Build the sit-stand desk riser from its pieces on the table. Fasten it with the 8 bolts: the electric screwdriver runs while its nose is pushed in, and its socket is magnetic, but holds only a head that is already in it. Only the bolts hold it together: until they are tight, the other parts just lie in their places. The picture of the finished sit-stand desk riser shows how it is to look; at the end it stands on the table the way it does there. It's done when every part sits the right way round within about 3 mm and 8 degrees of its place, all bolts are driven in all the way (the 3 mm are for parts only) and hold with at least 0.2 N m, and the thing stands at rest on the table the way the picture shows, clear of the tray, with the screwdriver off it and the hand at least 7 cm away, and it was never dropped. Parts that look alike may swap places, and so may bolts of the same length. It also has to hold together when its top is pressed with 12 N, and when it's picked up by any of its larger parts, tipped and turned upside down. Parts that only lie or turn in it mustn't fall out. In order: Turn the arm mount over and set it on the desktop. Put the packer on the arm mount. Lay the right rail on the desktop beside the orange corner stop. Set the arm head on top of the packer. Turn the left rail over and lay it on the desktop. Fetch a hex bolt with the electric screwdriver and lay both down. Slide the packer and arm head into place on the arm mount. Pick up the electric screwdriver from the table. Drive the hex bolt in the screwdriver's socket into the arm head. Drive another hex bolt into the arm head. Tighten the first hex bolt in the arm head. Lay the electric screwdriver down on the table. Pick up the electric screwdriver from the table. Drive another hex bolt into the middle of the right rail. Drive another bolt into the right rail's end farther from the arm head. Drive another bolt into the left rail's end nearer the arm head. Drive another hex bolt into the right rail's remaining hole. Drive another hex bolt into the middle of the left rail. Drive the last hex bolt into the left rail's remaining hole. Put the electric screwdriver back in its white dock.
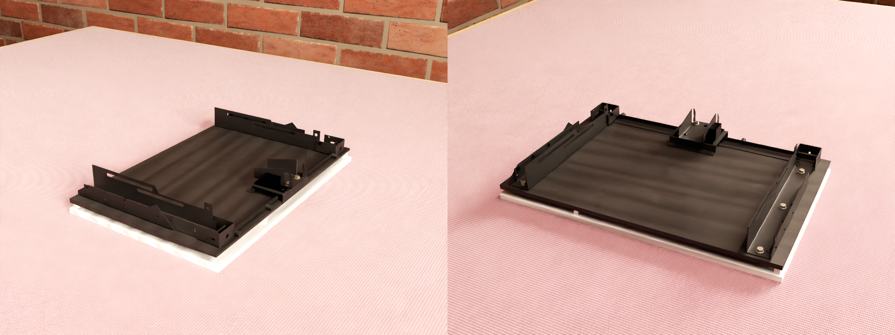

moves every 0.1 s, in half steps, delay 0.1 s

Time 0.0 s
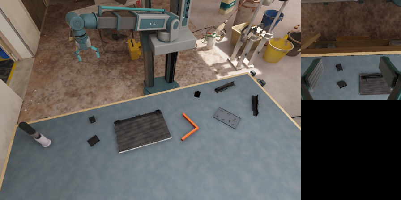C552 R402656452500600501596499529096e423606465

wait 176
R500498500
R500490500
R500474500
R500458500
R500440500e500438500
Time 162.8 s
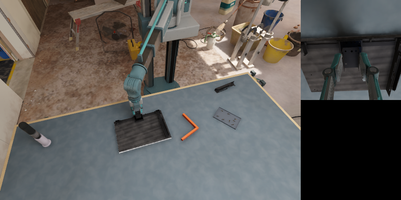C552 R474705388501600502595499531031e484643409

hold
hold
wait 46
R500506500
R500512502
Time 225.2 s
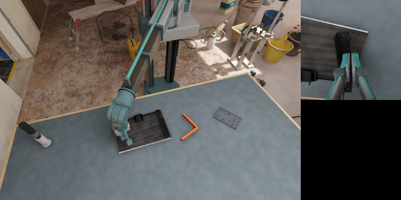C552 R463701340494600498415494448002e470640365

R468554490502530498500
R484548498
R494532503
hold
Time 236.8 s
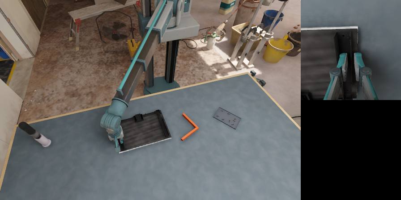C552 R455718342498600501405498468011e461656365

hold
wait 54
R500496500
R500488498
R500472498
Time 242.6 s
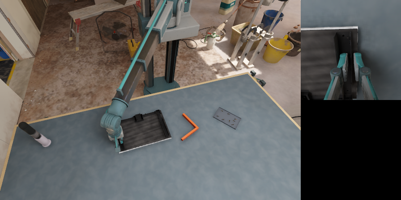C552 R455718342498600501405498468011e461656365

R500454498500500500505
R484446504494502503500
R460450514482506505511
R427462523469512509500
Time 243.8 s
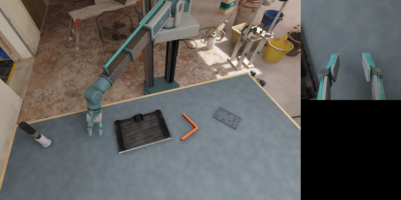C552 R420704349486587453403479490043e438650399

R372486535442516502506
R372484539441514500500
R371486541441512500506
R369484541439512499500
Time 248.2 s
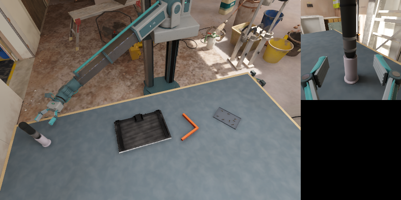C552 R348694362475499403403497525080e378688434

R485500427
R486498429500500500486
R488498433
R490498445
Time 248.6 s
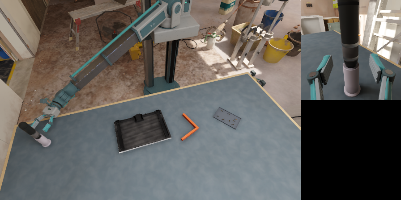C552 R346694352475499403403497525065e376689424

R490498461
R494500475
hold
R499500494
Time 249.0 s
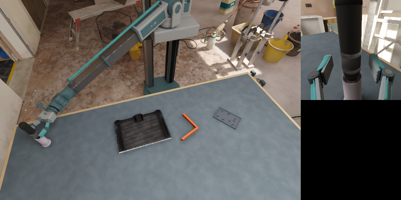C552 R344693344475499403403497525066e374688417

hold
hold
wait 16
R500500500500500500460
R500500500500500500460
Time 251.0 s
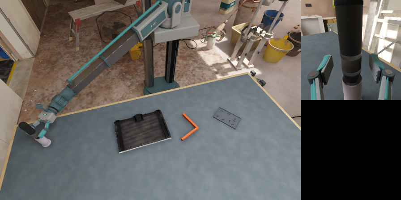C552 R344693344475499403403497525066e374688416

R500500500500500500460
R500500500500500500460
R500500500500500500460
R500500500500500500490
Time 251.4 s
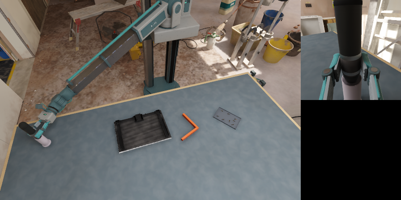C552 R344693344475499403403497525034e374688416

R500500500500500500490
R500500500500500500490
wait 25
R500496500
R500490502
R500476502
R500458502
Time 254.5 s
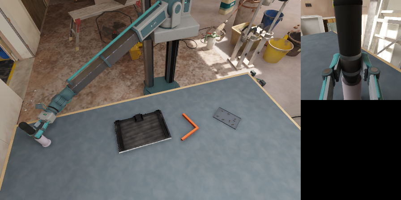C552 R344693344475499403403497525034e374688416

R500436502
R502420500
R502406500
R502398502
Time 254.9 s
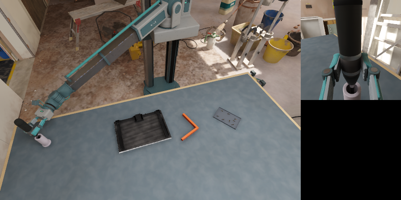C552 R344684344475499403403497525034e374681417

R500396502
R500400502
R500414502
R500434502498500500500
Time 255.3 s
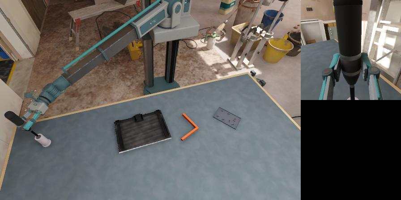C552 R344668344475499403403497525034e374667417

R500456502
hold
R500488500
R500494500
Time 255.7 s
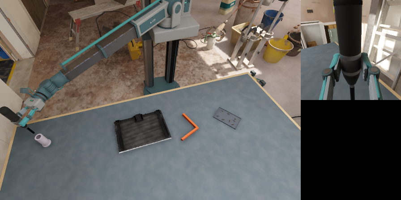C552 R344662344475499403403497525034e375660417

hold
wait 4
B500499500
B500491500
B500477500
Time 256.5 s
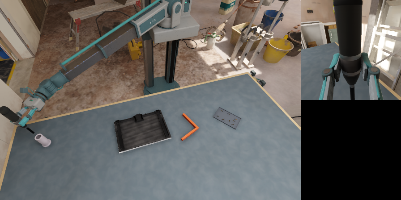C552 R344661344475498403403497525034e374660417

B500462501
B500450501
B500444501
B500444501
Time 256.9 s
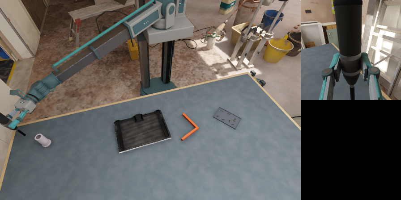C552 R331661340475498403403497525034e361660413

B500450501
B500461500
R504496501500500500500 B500477500
hold
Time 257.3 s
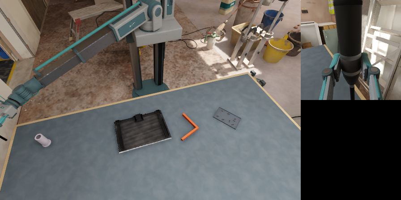C552 R310662334475499403403498525034e341659407

hold
R504494501
hold
hold
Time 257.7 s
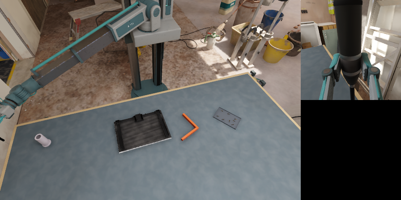C552 R309661334475499403403498525034e340659407

hold
hold
hold
hold
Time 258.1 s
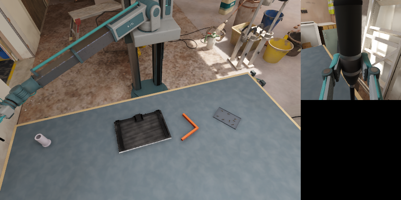C552 R309661333475499403403498525034e339659407

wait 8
R508500501503500504500
R521502503505500507500
R548506507513502518500
R578508511522504527500
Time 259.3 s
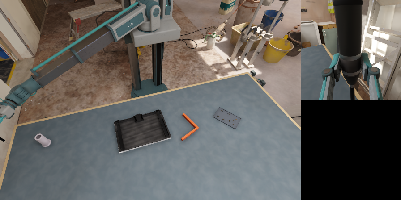C552 R310662333475499403403496525034e340659407

R605514515532504538500
R622518517536502543500
R628520518539500545500
R630520522539498547500
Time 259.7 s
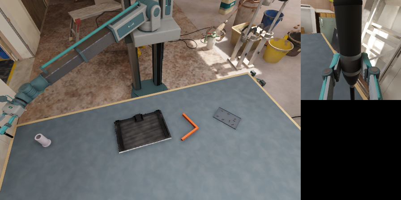C552 R324664335473509404406476525034e355656409

R633518524541496547500
R635516525541494547500
R637516523541492545500
R634518521541490545500
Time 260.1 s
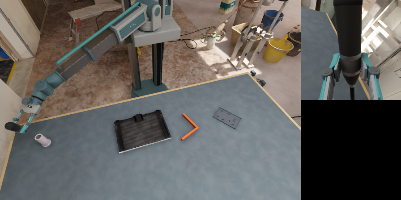C552 R345669338470522407416448515034e376652411

R632520522542488543500
R630520520542488543500
R632520522542486543500
R636518521542484541500
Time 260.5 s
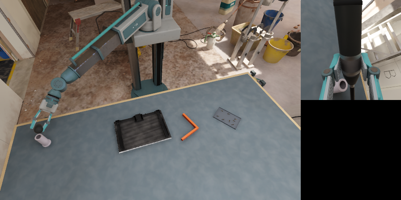C552 R366674341468536412430428496034e397648413

R637518523542482541500
R634518521544480538500
R632520522544478538500
R632518518544476538500
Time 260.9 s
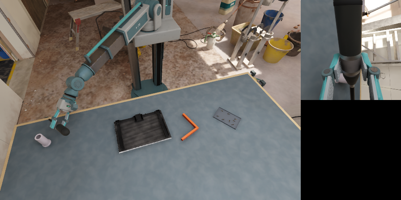C552 R388678345467548419449419472034e417645414

R632518520543474536500
R632518520543474534500
R634520521545472532500
R634520520545470530500
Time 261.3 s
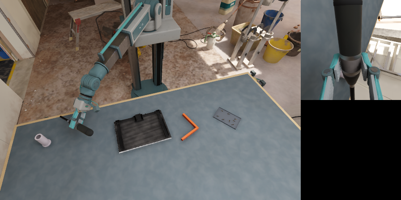C552 R408682349466560428471420447034e436642413

R636520517545468530500
R635518515544468528500
R636518517544466526500
R634520520544464524500
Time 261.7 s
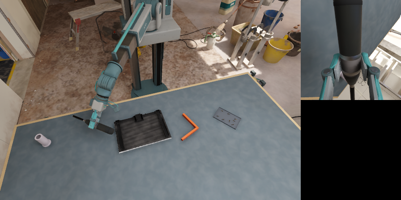C552 R429686353466571438495433426034e454640411

R632522522544464522500
R631522524544462522500
R633520524543462520500
R635520523545460518500
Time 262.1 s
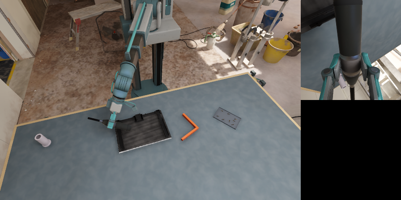C552 R449690357466580450518453413034e471639408

R637520523545460516500
R639520523544458514500
R637520523544458512500
R635522523544456510500
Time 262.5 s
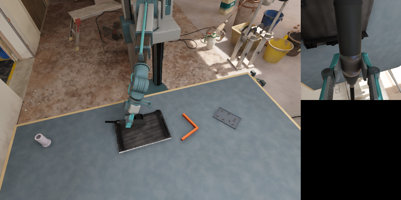C552 R470693361467587463541478412034e489638405

R632522522544456508500
R632522520543456506500
R634518520543456504500
R639516523543454502500
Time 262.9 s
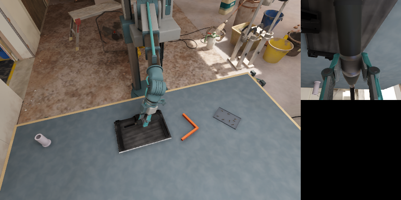C552 R490696366469592477562501421034e506639401

R641514523542454500500
R639516523542454498500
R636516521542454496500
R634518521542454494500
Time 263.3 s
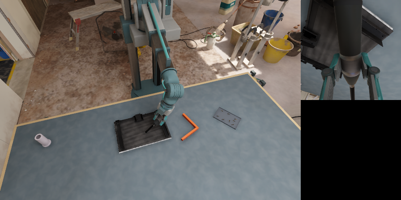C552 R511698370472596491579518441034e523640396

R634518520539452492500
R636520519539452492500
R638520517539452490500
R638518517539454488500
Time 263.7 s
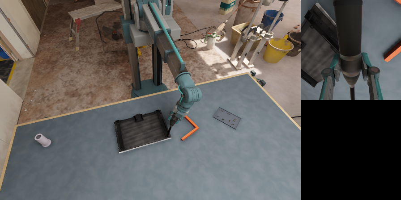C552 R531701373475597505591525468034e540642391

R636518517540454484500
R636516521538454483500
R637516523538454481500
R635516525538454481500
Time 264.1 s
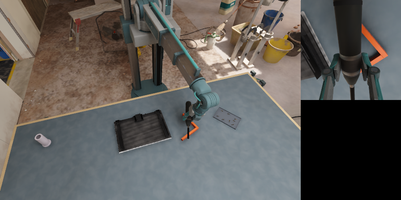C552 R551704375479596520597522498034e557646385

R631518524535454479500
R626520523535456477500
R609518517529462480500
R585512512522472483500
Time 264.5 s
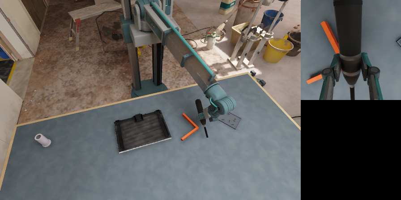C552 R571707378482593533596509526034e574650380

R553506507514482488500
R529500502
hold
R504498499
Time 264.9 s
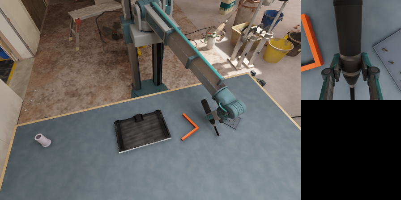C552 R582708379484590540592499538034e583653377

hold
hold
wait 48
R502496502500494500500
R505496505500486498500
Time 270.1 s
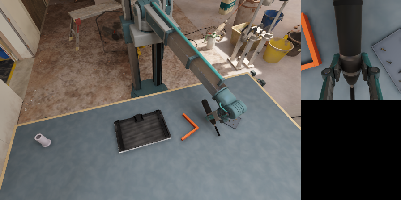C552 R583709379485590540592498539034e583653377

R512496510497468494500
R519496518493454493500
R523498523493440491500
R528498526493432491500
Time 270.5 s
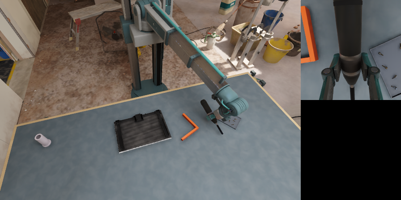C552 R584709380481592535584497554034e585652380

R530500528493428493500
R532500528493426495500
R532500528494426499500
R530500528496426501500
